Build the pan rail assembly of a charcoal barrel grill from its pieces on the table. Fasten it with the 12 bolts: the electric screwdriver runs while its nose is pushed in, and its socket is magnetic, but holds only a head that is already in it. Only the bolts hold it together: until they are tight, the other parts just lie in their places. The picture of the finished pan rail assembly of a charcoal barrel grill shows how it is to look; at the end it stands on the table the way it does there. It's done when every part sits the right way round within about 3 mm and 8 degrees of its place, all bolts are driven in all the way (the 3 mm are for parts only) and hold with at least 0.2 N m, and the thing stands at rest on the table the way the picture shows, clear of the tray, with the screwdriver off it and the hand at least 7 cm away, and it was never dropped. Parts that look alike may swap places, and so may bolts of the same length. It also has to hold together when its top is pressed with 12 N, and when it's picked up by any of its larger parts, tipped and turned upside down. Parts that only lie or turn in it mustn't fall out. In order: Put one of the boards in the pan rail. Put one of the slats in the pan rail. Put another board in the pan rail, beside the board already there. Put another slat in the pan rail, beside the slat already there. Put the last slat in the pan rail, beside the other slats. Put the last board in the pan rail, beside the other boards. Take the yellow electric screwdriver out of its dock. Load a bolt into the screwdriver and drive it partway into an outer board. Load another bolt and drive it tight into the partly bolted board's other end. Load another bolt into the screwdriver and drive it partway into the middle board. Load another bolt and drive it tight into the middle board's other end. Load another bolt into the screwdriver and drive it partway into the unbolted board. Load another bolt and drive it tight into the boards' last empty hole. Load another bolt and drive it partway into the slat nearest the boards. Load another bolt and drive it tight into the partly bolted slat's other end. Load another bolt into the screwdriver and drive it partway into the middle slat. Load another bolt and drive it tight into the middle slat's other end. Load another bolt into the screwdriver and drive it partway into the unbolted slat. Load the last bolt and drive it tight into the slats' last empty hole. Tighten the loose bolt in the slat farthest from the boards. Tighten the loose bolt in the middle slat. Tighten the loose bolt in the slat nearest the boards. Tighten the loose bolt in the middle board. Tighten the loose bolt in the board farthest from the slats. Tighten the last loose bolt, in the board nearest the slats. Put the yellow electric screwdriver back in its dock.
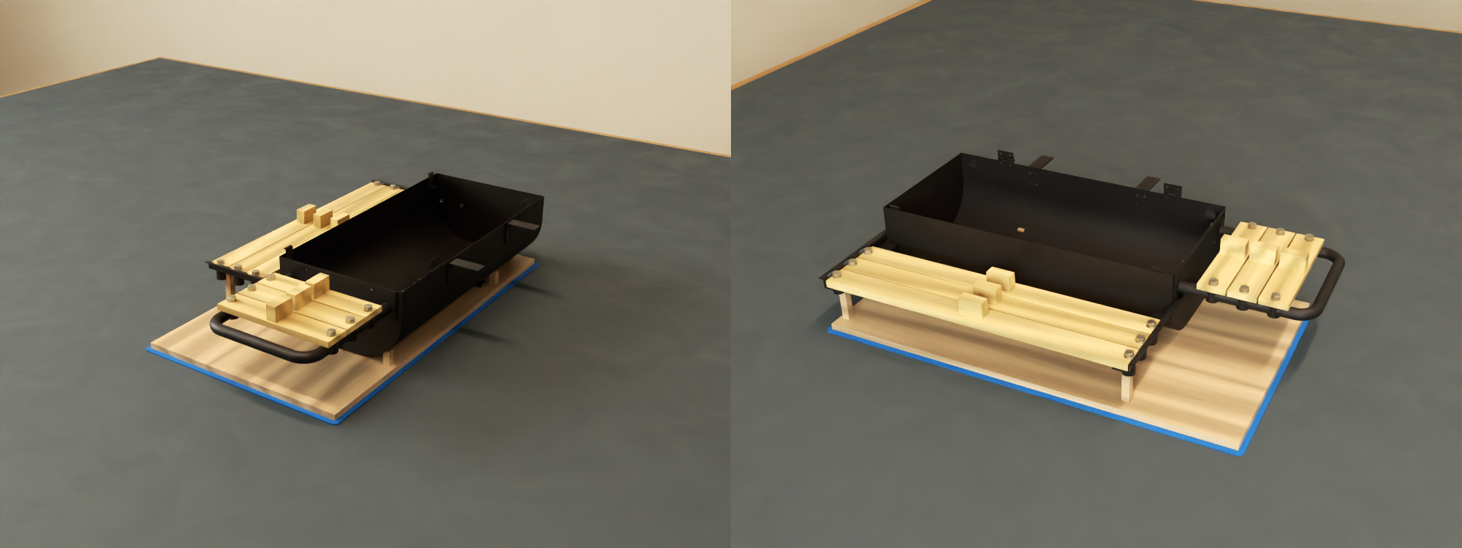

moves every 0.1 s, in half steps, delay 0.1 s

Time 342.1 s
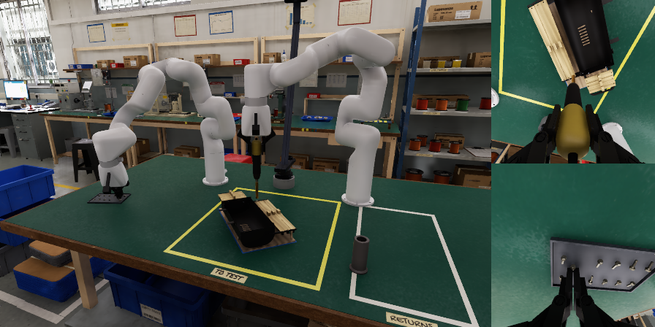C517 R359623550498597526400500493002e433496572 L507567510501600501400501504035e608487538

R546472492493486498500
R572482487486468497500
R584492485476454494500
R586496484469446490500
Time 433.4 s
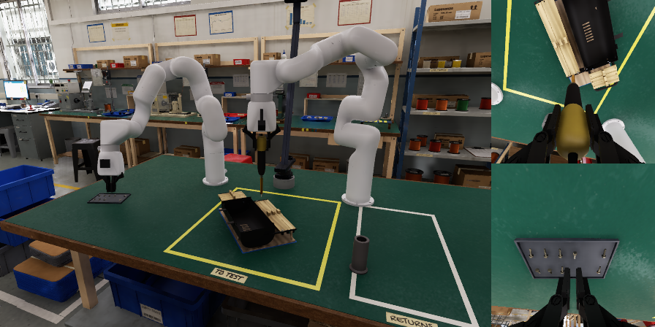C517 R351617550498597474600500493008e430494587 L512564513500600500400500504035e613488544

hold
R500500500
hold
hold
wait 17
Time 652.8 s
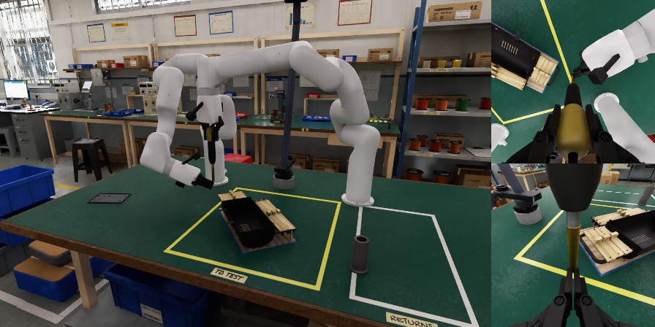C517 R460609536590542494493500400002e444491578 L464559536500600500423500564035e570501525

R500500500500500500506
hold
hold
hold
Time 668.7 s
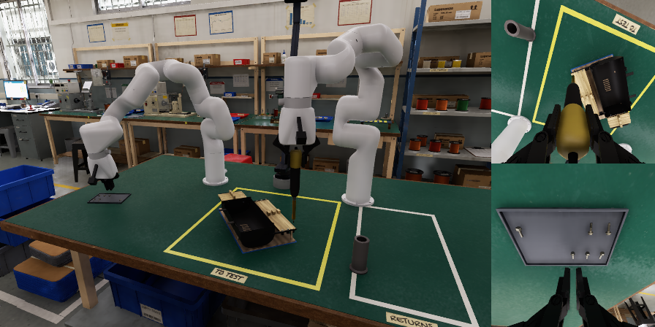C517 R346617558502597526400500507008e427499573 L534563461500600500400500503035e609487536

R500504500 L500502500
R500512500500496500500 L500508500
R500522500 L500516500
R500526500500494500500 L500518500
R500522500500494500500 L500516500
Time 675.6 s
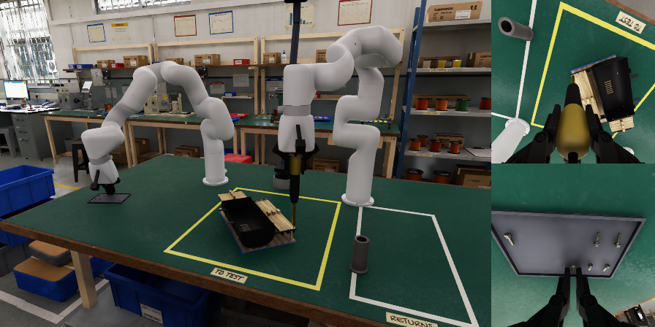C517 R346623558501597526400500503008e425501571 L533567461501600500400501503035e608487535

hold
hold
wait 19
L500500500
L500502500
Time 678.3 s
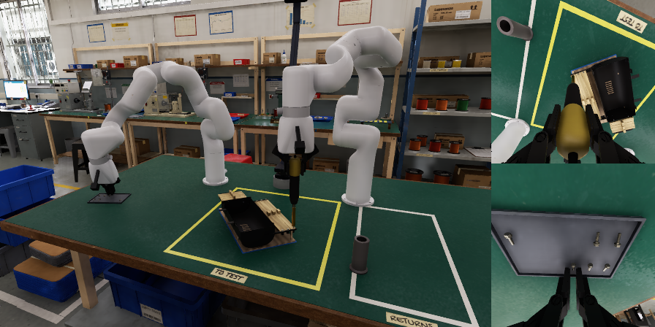C517 R346623558501597526400500503008e425501571 L534569461501600500400501503035e608487534

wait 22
L501498502
L503498501499500503500
hold
hold
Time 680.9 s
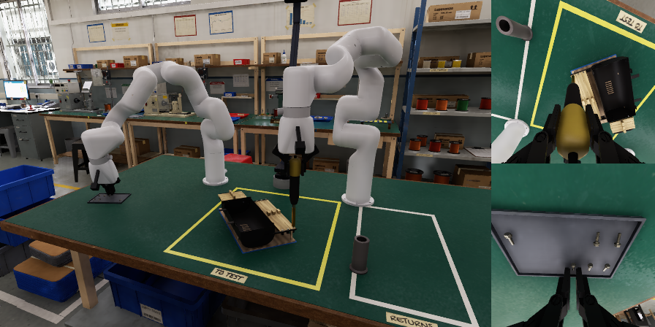C517 R346623558501597526400500503008e425501571 L534569461500600500400500503035e608487535

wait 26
R500504500 L500500500
L500502500
R500506500
R500504500 L500502500
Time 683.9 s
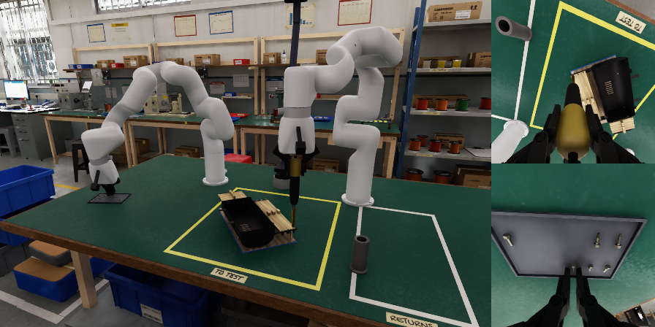C517 R346624558501597526400500503008e425501571 L534570461500600500400500503035e608487535

R500506500 L500502500
hold
L500502500
R503504501500500500495
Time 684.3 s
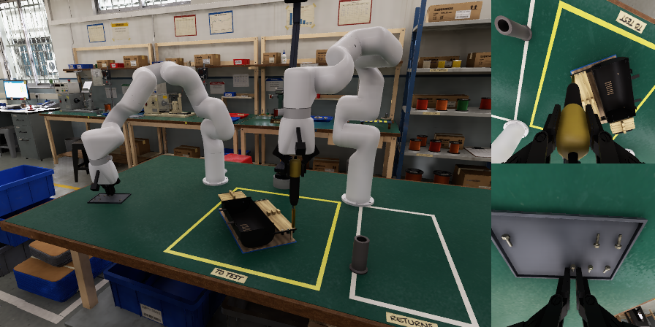C517 R346624558501597526400500503008e425501571 L534570461500600500400500503035e608487535

hold
hold
R500502500502500499494
R500502500
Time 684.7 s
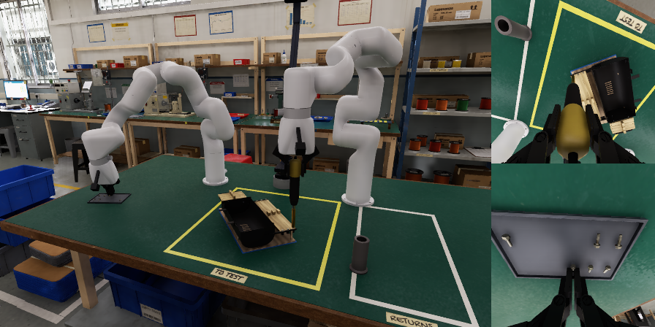C517 R346624558501597526400500503002e425501571 L534570461500600500400500503035e608487535

hold
hold
hold
hold
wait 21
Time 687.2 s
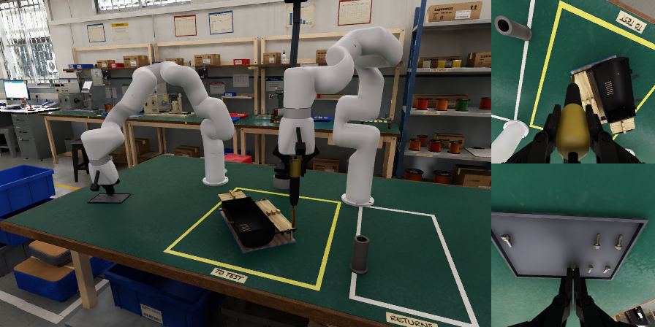C517 R346624558501597526400500503002e425501570 L534570461500600500400500503035e608487535

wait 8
R500498500
R500490500 L500504500
R508478497 L501508502
R523470494498498501500 L501510502
R547472489494494500500 L501510502
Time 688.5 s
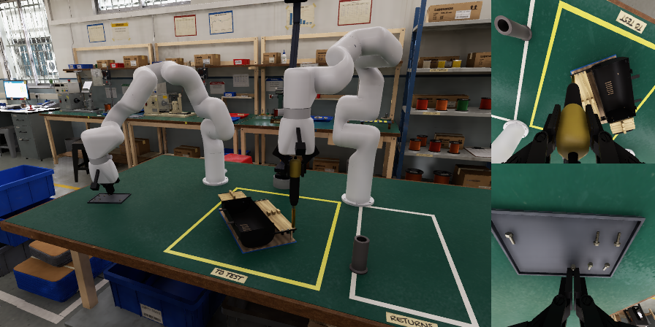C517 R348620557501597526400500502002e427499572 L534570461500600500400500503035e608487535

R578482487487484498500
R600488481476474498500 L500508500
R608494476467464497500
R598494476461458493500
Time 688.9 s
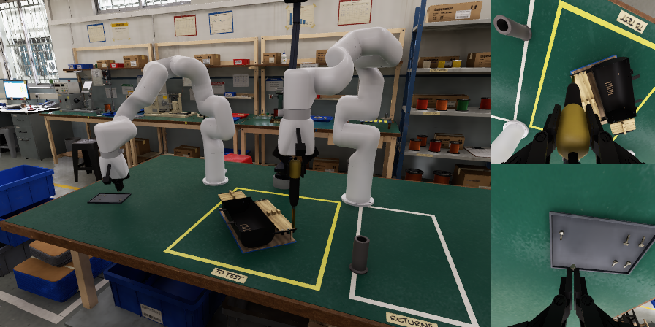C517 R364617554499599514401500489002e440491584 L534571461500600500400500503035e608487535

R598494476458454490500
R594492479459454485500 L503508501
R599492480460454483500
R601490479460454478500
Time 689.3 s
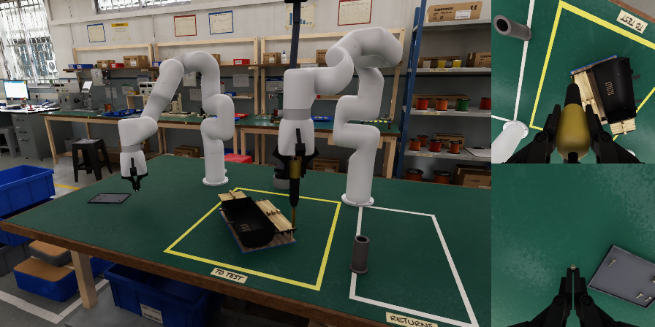C517 R383616550507599487409500458002e451488595 L534571461500600500400500503035e608487535

R601492481463454475500
R601490479465454472500
R603490478468454469500 L500508500
R601490479469454467500
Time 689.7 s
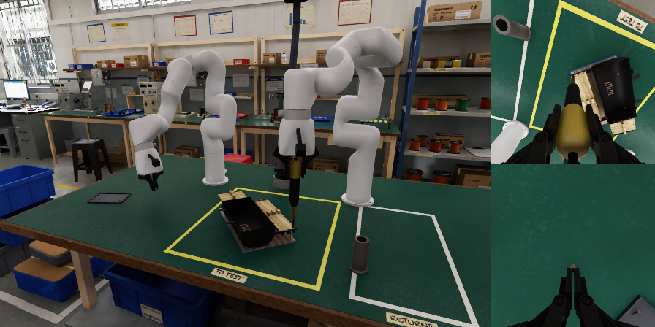C517 R407614545534588468430500428002e455487600 L534571461500600500400500503035e608487535

R599492480473454465500 L501508502
R600492481476452462500 L501508502
R600490481479452459500
R596488483481454458500 L500508500
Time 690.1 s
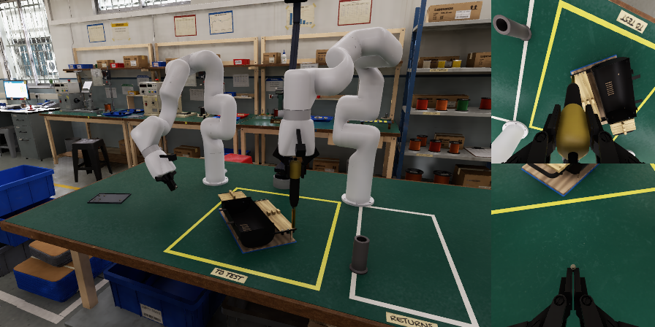C517 R427612541564571470458500409002e449488593 L534571461500600500400500503035e608487535

R601488485485454457500 L502508499
R602488487490456459500
R593488486494466466500
R581490488498476475500 L501508502
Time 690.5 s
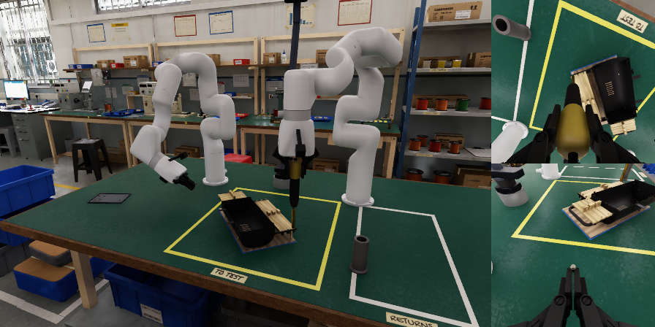C517 R447610538587548487486500401002e442491580 L534571461500600500400500503035e608487535

R569494490499484485500
R552496492499492492500
R533498497 L500508500
R521498499
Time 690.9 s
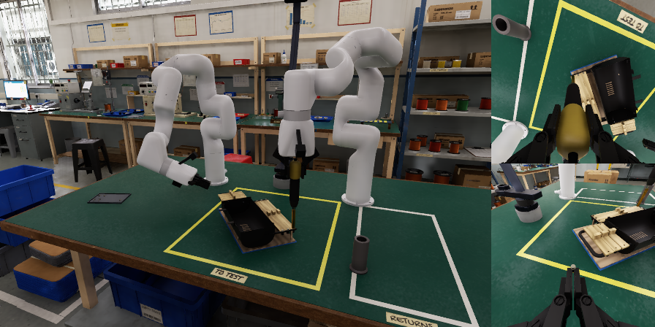C517 R459609537591542494493500400002e443492578 L534571461500600500400500503035e608487535

L500508500
hold
hold
hold
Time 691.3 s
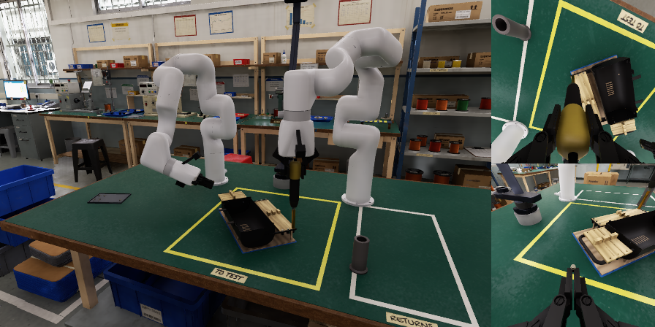C517 R460609536591542494493500400002e444491578 L534572461500600500400500503035e608487535

hold
L500508500
hold
L500508500
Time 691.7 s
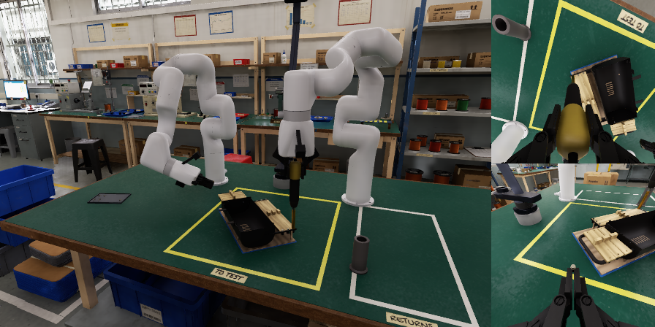C517 R460609536591542494493500400002e444491578 L534572461500600500400500503035e608487535

hold
hold
hold
hold
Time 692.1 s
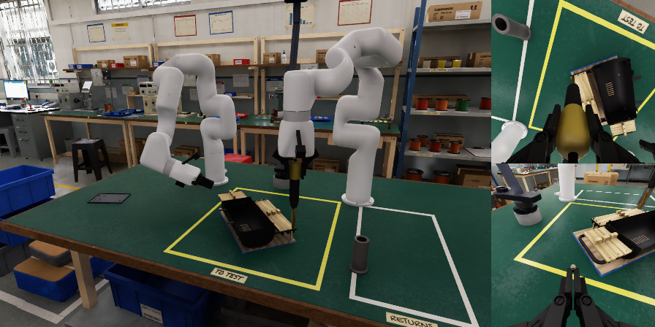C517 R460609536591542494493500400002e444491578 L534572461500600500400500503035e608487535

hold
hold
hold
L501504502
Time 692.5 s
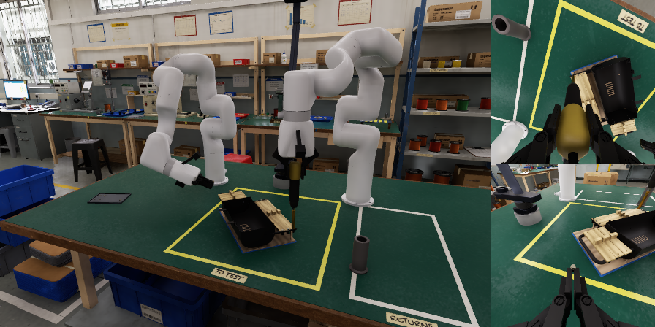C517 R460609536591542494493500400002e444491578 L534572461500600500400500503035e608487535

L501496502
L500486500
L499476498
L499468496
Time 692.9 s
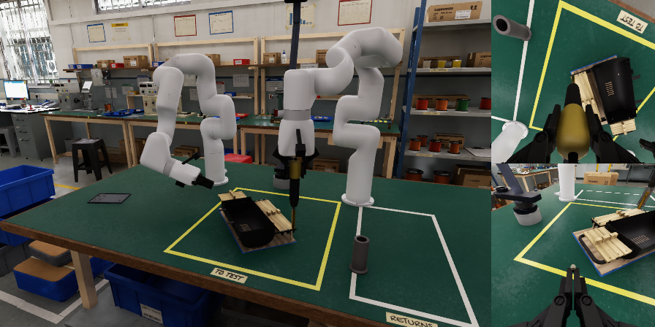C517 R460609536591542494493500400002e444491578 L534571461500600499400500503035e608487535

L499468490
L501486491
L502494493
hold
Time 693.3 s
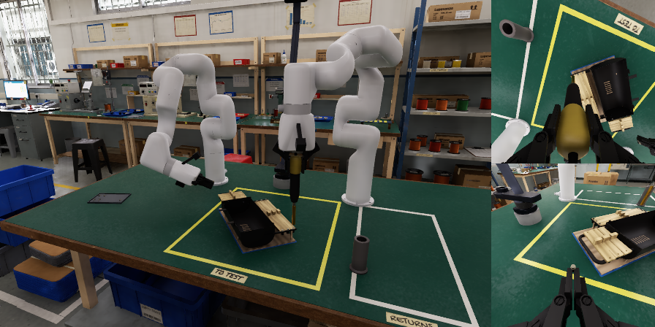C517 R460609536591542494493500400002e444491578 L534567460500600500400500503035e608487535

L497496499
hold
hold
hold
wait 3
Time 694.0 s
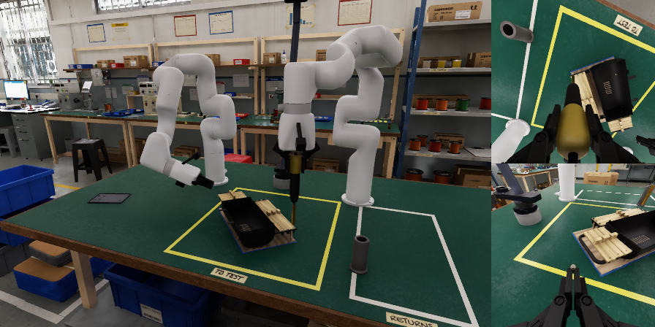C517 R460609536591542494493500400002e444491578 L534566459500600500400500503035e608487535

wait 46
L496496506
L490494514
L476486528500502500500
L464480541500504500500
L446472557500510500500
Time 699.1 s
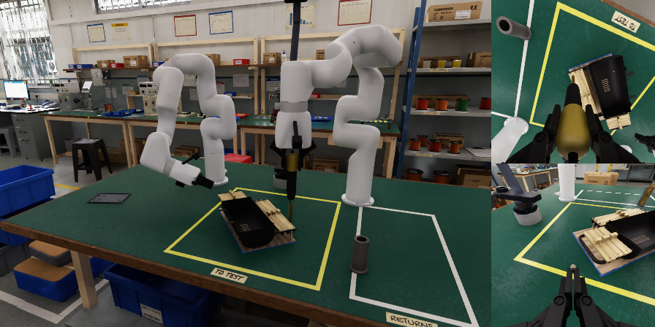C517 R460609536591542494493500400002e444491578 L530564464500600500400500504035e608487535

L432470571500514500500
L424470578500518500500
L427474575500520500500
L429474574500520500500
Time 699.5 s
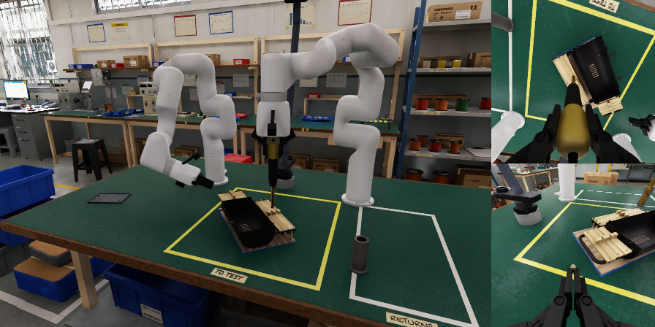C517 R460609536591542494493500400002e444491578 L514558481500600500402500518035e606488535

L426470579500522500500
L425472582500522500500
L426478579500520500500
L427484581500520500500
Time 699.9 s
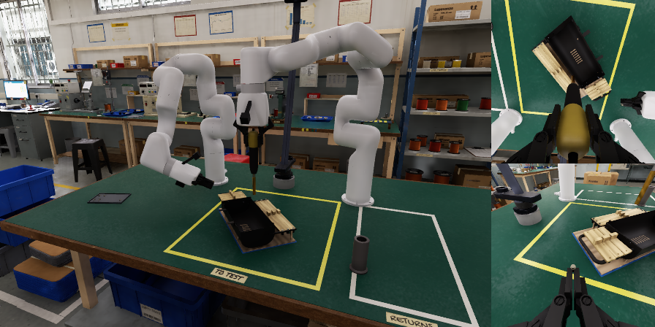C517 R460609536591542494493500400002e444491578 L498554498500600499405501532035e600488532

L426486584501522502500
L427492586500522500500
L428496583500522500500
L429498581500520500500
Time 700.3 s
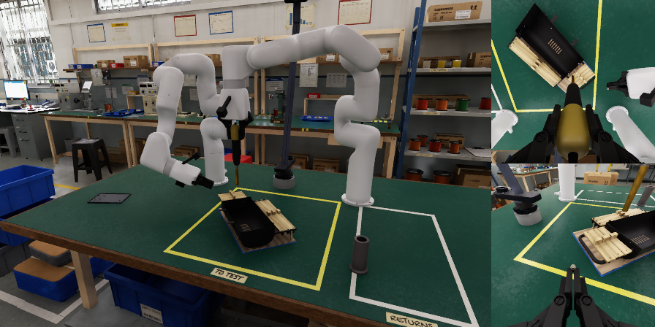C517 R460609536591542494493500400002e444491578 L485552513500600499411501545035e591491528

L429498581501520502500e437524491
L430498576501518502500
L433498569501514502500
L443498554500508500500
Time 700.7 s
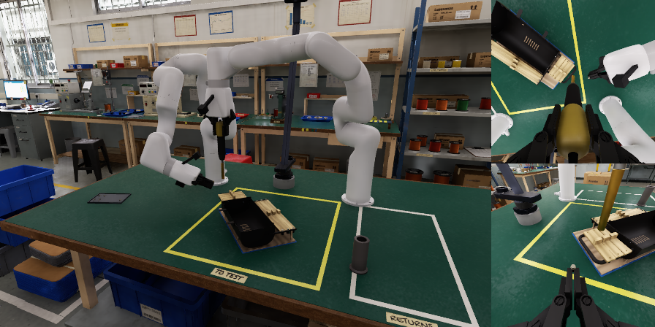C517 R460609536591542494493500400002e444491578 L470552530500600500417500556035e577496526

L456498543500504500500
L468498535
L481500524
L491498512
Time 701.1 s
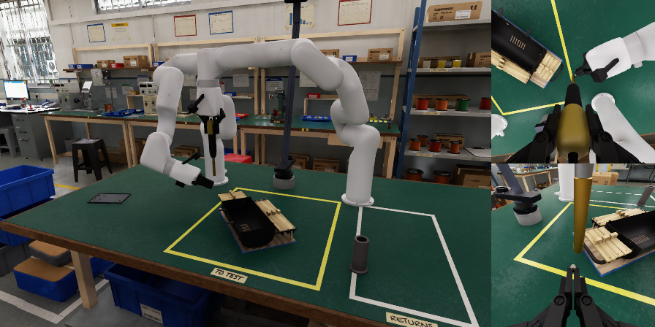C517 R460609536591542494493500400002e444491578 L464552536500600500418500557035e569501526

hold
hold
hold
hold
L500498500
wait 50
L500502500
L500510500
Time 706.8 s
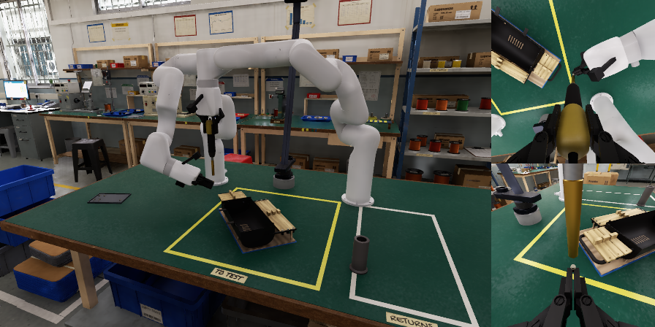C517 R460609536591542494493500400002e444491578 L464553536500600500418500557035e569501526

L500518500
L500520500
L498516501
L500512500
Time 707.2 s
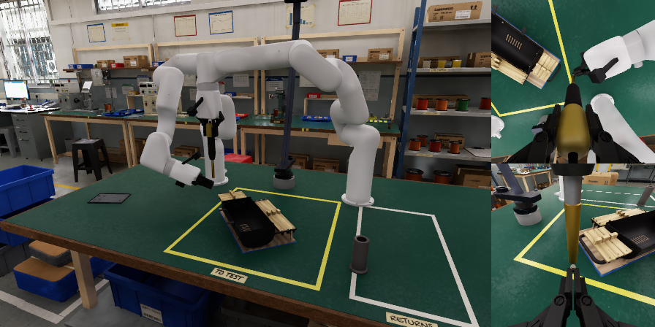C517 R460609536591542494493500400002e444491578 L464556536500600500418500557035e569501526

hold
L499502498
hold
hold
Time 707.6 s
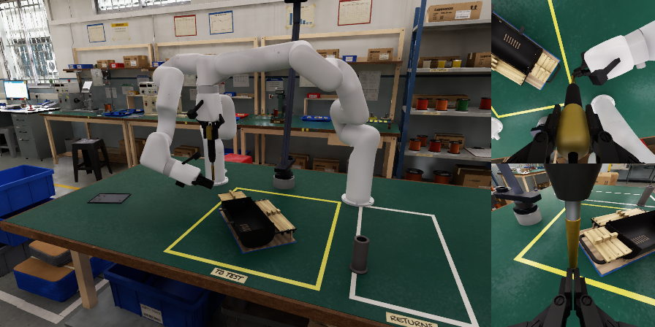C517 R460609536591542494493500400002e444491578 L463558536500600500418500557035e569501526

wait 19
L503498501
hold
hold
hold
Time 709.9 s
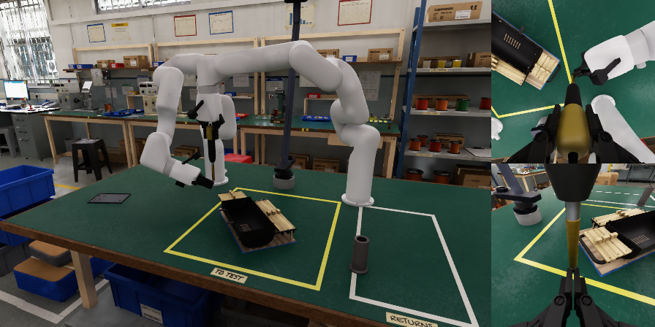C517 R460609536591542494493500400002e444491578 L464558536500600500418500557035e569501526

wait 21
L500500500
L500502500
L500504500
L500504500
L500502500500494500500
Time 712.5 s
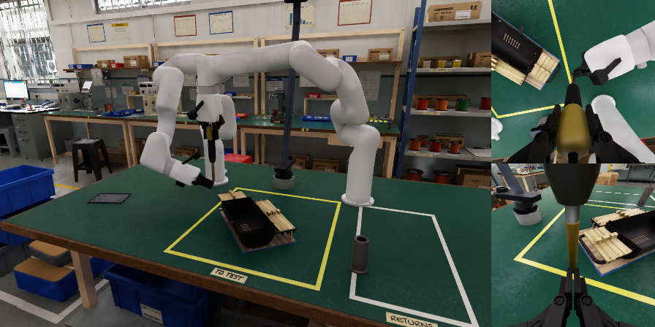C517 R460609536591542494493500400002e444491578 L464559536500600500418500557035e569501526

L500500500500488500500
L500500500500486500500
R499498498 L500500500500486500500
L500500500500484500500
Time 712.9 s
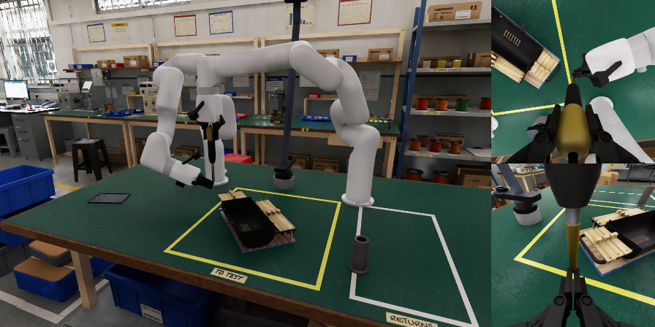C517 R460609536591542494493500400002e444491578 L464559536500600500414500551035e570501526

L500500500500484500500
L500498500500484500500
L500498500500486500500
L500498500500496500500
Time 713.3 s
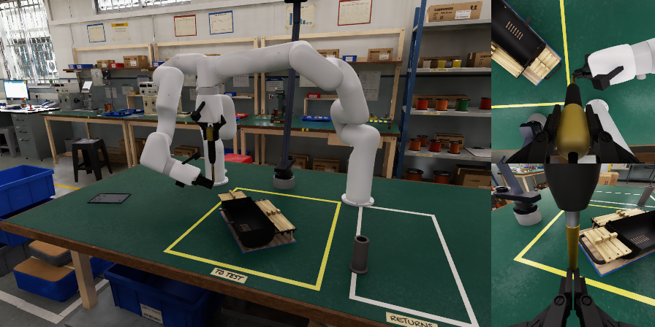C517 R460609536591542494493500400002e444491578 L464559536500600500408500539035e570501526

L500498500500506500500
L500498500500508500500
hold
hold
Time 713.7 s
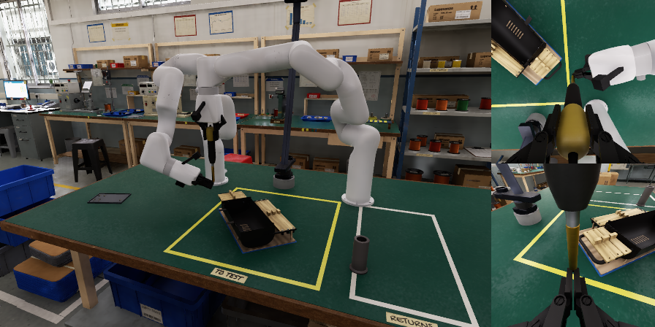C517 R460609536591542494493500400002e444491578 L464559536500600499409500542035e570501526

hold
Le498502488
hold
hold
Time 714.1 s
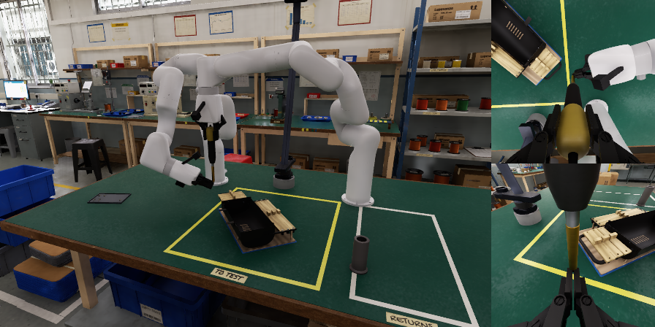C517 R460609536591542494493500400002e444491578 L464559536500600499409500542035e569501525

hold
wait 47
R501500502500498500514
R501500502500498500506
hold
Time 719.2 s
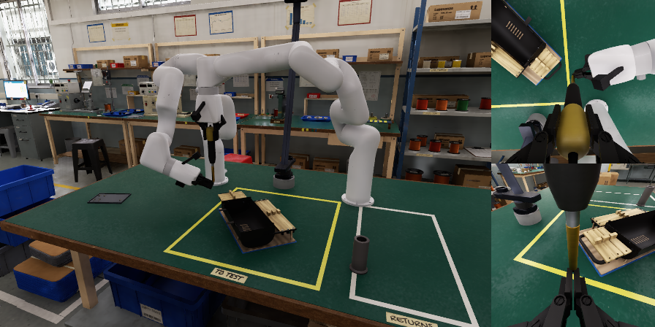C517 R460609536591542494494500400007e444491578 L464559536500600500409500543035e569501525

hold
R496500499 L500492500
R485500499 L502484499
R467496501 L509476495500498500500
